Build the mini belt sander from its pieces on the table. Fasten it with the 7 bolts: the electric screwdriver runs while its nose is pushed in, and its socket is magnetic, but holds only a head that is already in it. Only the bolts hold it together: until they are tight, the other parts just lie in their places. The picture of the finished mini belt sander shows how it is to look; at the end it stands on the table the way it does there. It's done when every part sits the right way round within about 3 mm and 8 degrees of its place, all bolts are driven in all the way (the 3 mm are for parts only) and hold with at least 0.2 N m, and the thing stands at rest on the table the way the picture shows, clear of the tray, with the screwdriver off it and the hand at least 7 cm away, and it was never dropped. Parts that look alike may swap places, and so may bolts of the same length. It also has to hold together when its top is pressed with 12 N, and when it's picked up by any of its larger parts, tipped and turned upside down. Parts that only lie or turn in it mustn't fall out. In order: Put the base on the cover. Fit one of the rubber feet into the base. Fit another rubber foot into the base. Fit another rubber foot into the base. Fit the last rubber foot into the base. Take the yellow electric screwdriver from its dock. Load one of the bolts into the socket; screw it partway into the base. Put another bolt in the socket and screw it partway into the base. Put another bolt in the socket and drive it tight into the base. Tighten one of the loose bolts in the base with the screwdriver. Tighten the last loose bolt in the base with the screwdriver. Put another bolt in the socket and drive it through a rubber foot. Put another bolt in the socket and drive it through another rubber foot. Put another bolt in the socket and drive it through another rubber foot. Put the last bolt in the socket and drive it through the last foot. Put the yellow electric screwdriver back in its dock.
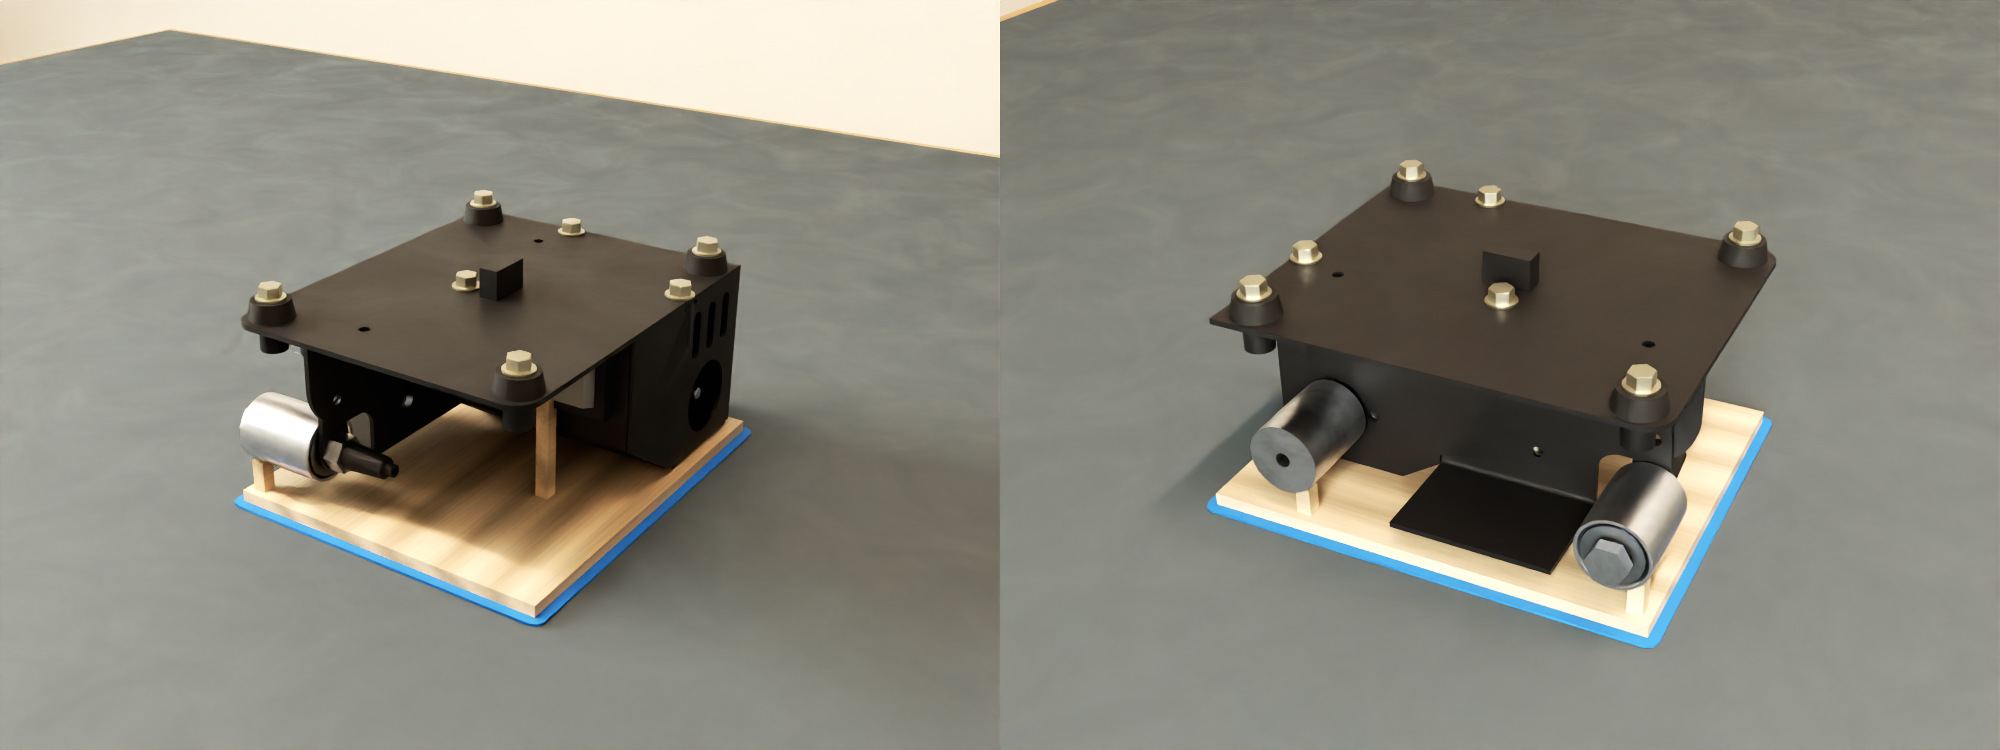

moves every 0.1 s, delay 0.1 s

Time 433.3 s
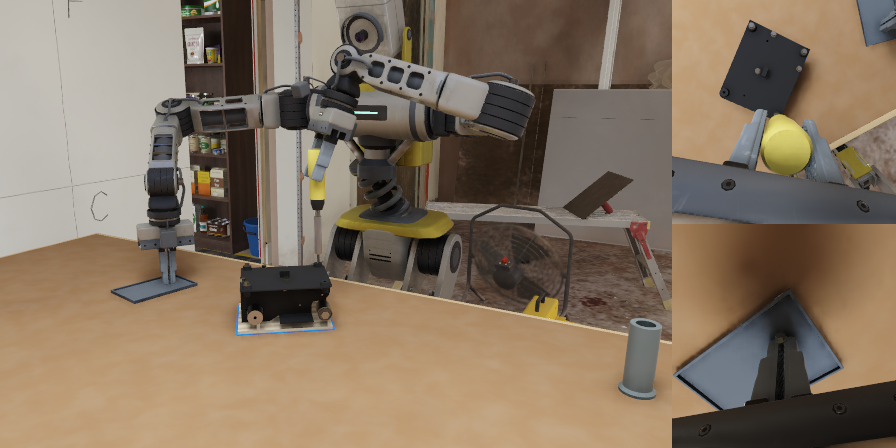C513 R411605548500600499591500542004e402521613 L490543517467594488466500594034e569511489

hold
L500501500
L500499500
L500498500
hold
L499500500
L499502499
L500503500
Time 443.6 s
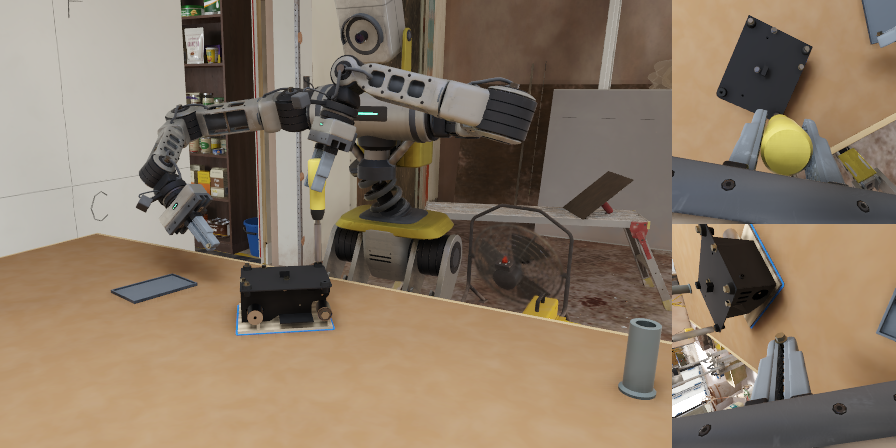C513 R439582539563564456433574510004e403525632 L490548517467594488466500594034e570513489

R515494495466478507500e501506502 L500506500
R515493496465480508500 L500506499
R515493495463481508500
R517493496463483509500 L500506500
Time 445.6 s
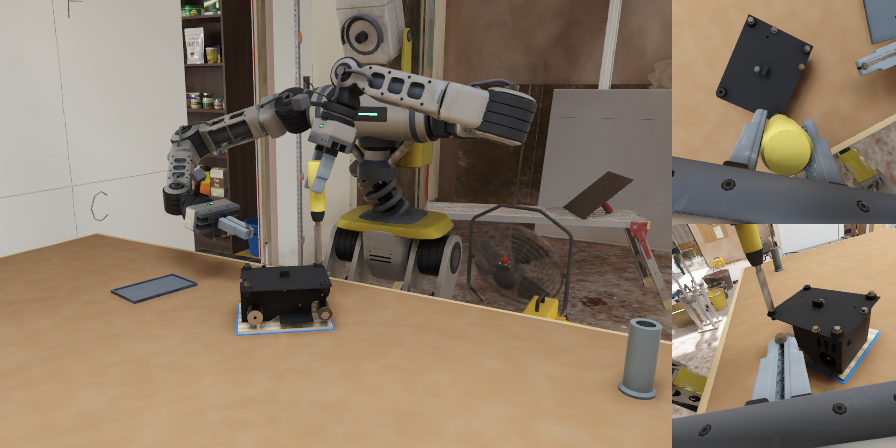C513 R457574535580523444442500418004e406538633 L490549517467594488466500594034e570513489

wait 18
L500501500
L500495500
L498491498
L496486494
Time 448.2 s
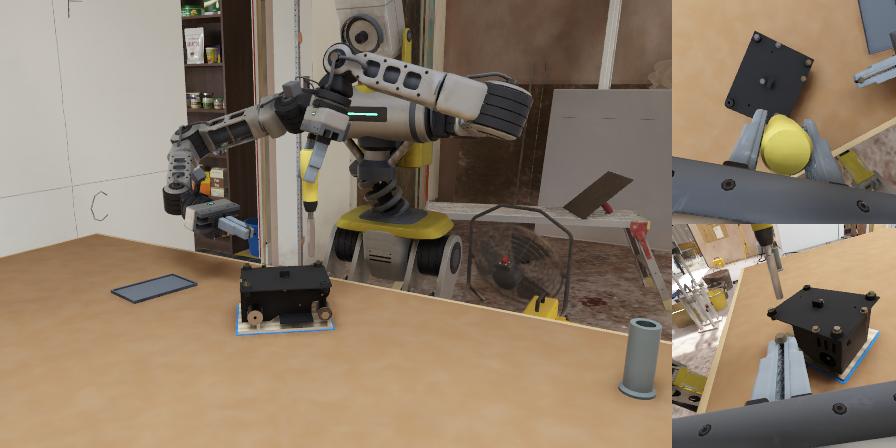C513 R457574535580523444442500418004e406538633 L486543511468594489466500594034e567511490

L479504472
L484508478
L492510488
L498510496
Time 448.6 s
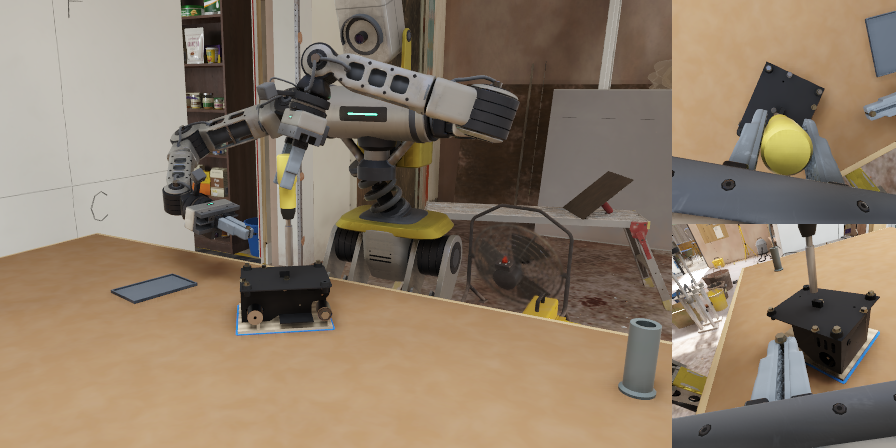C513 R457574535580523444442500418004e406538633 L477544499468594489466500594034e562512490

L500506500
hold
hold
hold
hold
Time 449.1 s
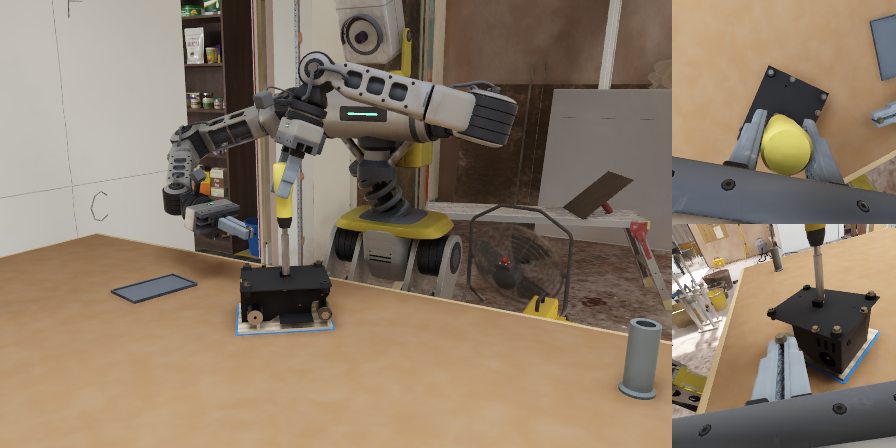C513 R457574535580523444442500418004e406538633 L476547498467594489466500594034e562514490

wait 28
L500500500
L501501500
L501502500
L501502500
L500503500
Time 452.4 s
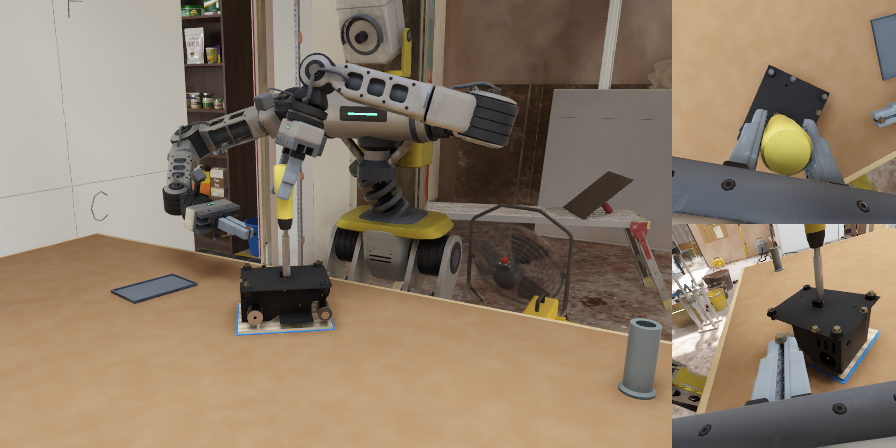C513 R457574535580523444442500418004e406538633 L476548498467594489466500594034e562514490

L500504500
L500505500
L500507500e502500500
Re500498500 L500508500
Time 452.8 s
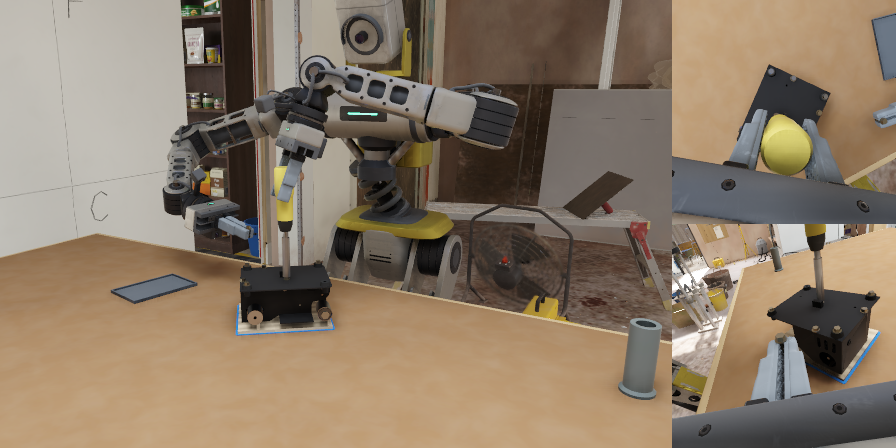C513 R457574535580523444442500418004e406538633 L476549498467594488466500594034e563515490

L500507500
L500507500
L500507500
hold
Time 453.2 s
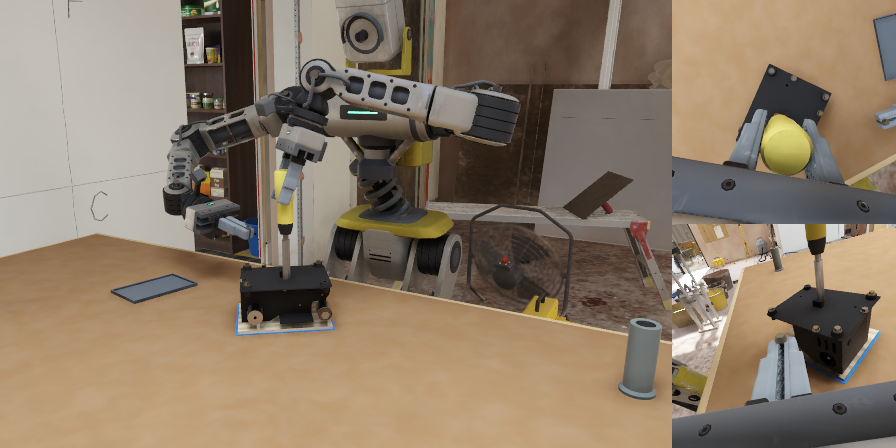C513 R457574535580523444443500418004e406537633 L476550498467594488465500594034e563514490

hold
hold
hold
hold
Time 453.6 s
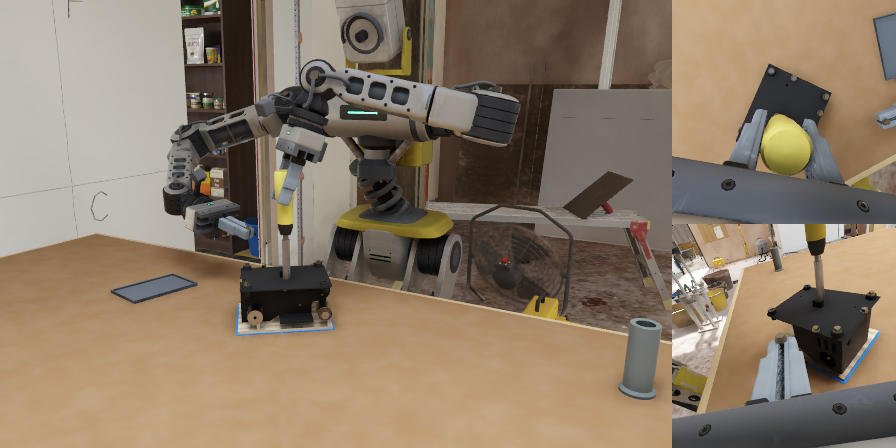C513 R457574535580523444442500418004e406538633 L476550498467594488466500594034e563514490

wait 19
L500501500
L500495500
L500487500
L500477500
L500464502
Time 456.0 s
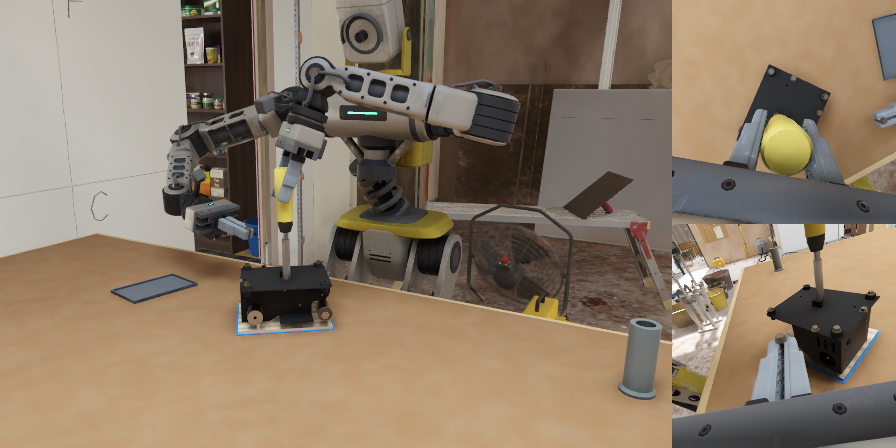C513 R457575535580523444442500418004e406538633 L476548497467594489466500594034e563513490

L498457504
L490462516
L481474531
L475487540
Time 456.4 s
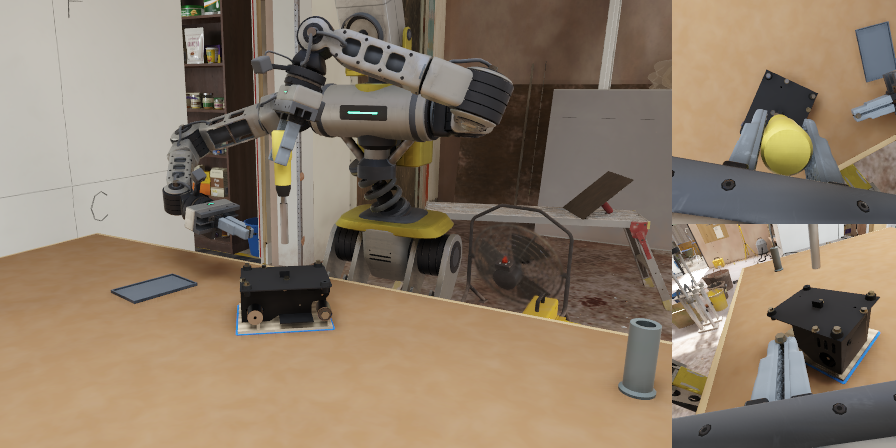C513 R457574535580523444442500418004e406537633 L475532501468594489466500594034e558504491

L473496544
L473500544
L474500544
L477500539
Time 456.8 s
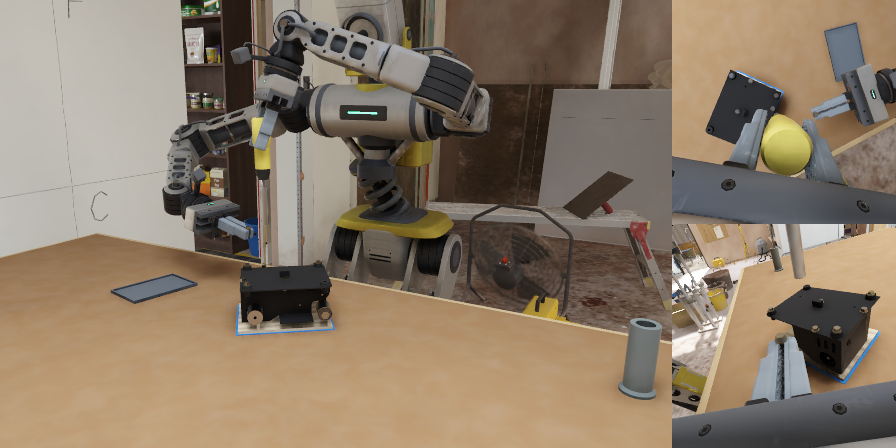C513 R457574535580523444442500418004e406537633 L463529519468594488466500594034e543500497

L481501532
L487504520
L493507511
L498506504
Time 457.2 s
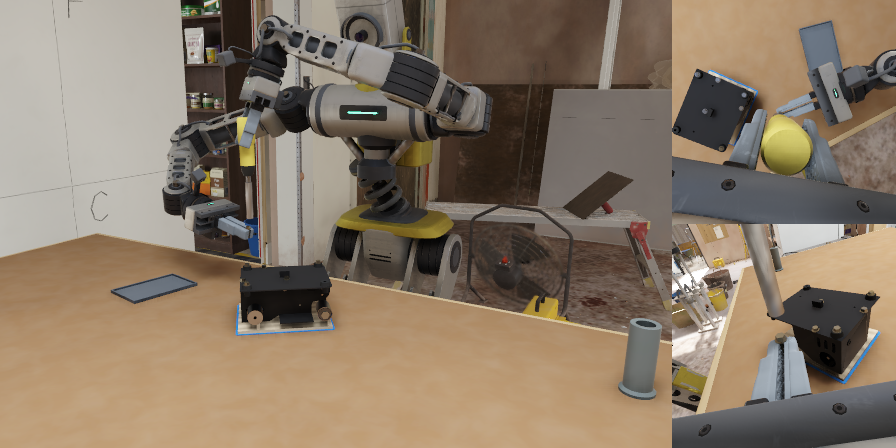C513 R457574535580523444442500418004e406537633 L455530533468594488466500594034e532498503

L500502501
hold
hold
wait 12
L500502500
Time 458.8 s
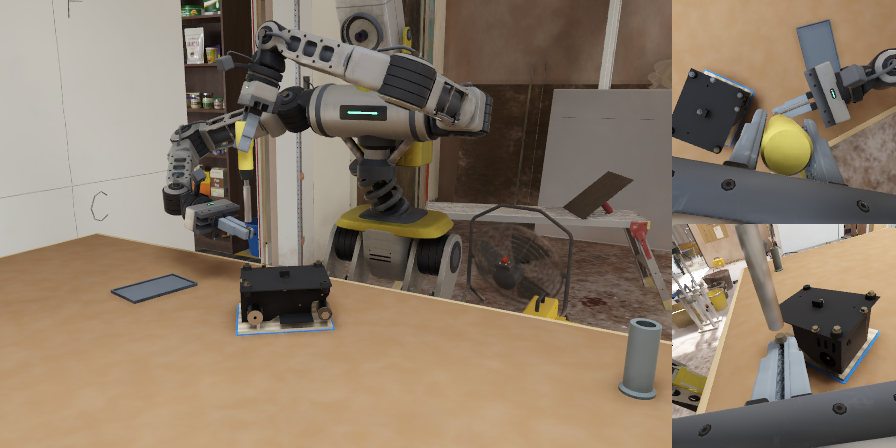C513 R457574535580523444442500418004e406537633 L454531534468594489466500594034e531499504

L500505500
L500506500
L500506500e502500499
L501506500
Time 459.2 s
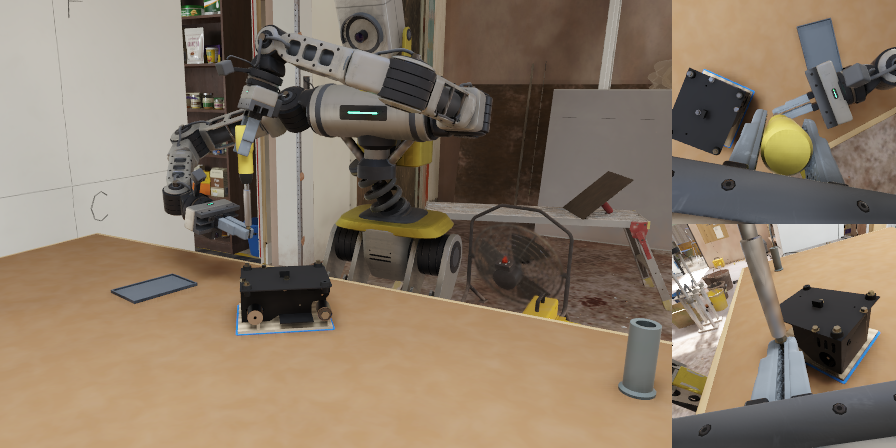C513 R457574535580523444442500418004e406537633 L454534534467594489466500594034e531500503

L501506500
L500507500
L500507500
hold
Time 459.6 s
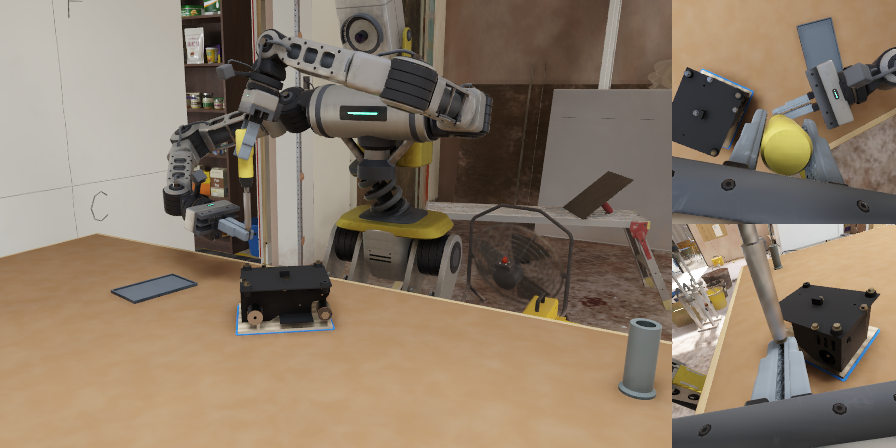C513 R457575535579524444442500418004e406538633 L454535534467594489466499594034e532501503

hold
L500502501
L500500501
hold
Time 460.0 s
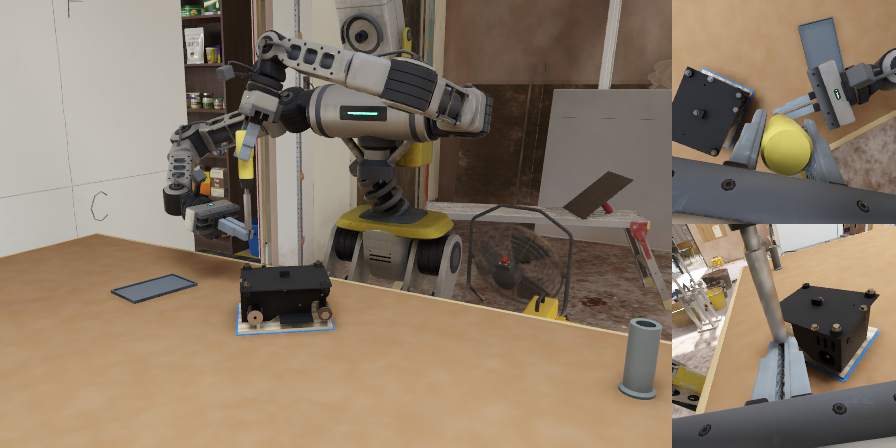C513 R457575535579523444442500418004e406538633 L454536534468594488466500594034e531501503

L500501500
hold
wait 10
R500499500500500500516
hold
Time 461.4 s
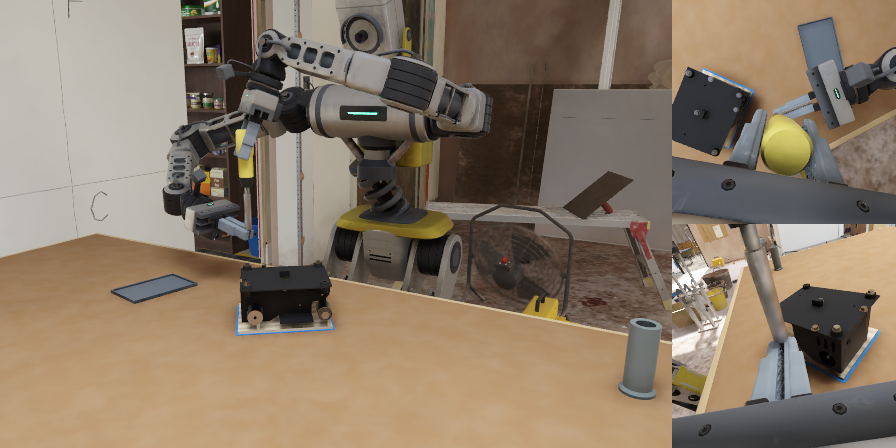C513 R457575535579523444442500418004e406538633 L454535534468594488466500594034e531501503

hold
hold
R499501502
R492498506500500501500
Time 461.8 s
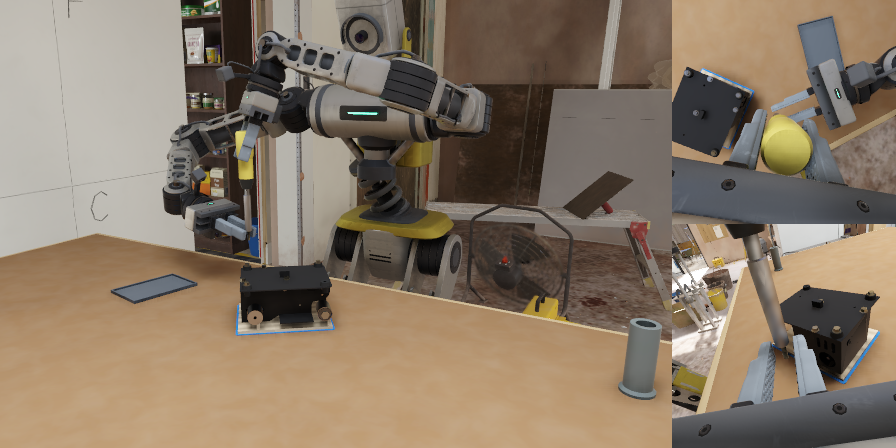C513 R457574535580523444442500418020e406538633 L454536534468594489466500594034e531501503

R484495512500499504500 L501499499
R477491516503496512500 L507499493
R473487519505493520500 L515499484
R473485519507491525500 L523499475
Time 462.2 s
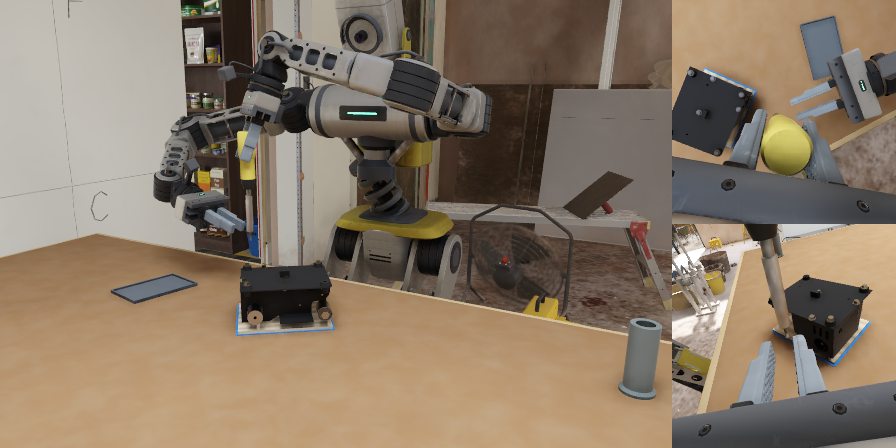C513 R449571540578535448446495416020e405532637 L456536532467594488466500594034e533501502

R473484518508489526500 L528500470
R473482518508488526500 L531500466
R473480517508488525500 L532500464
R477481514507490519500 L532499465e540504488
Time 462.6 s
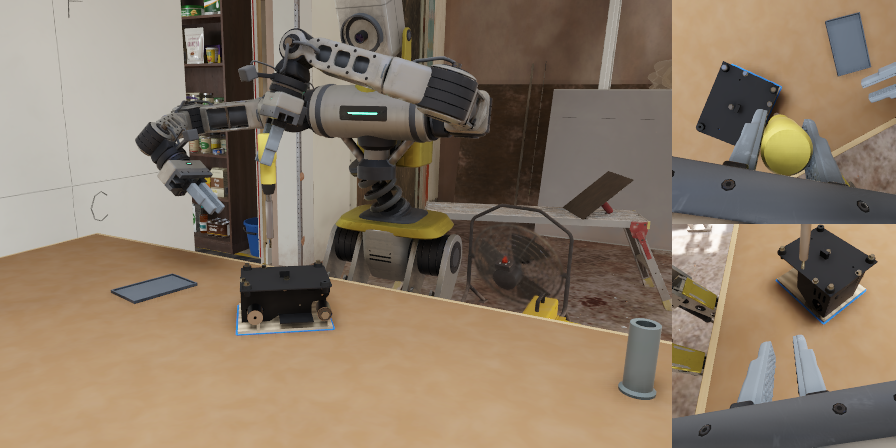C513 R437564549565568466464487407020e404523640 L468536518467594489466500594034e547504495

R482484511505493512500 L532500465
R490491506503496506500 L532499464
L532499465
L530501467
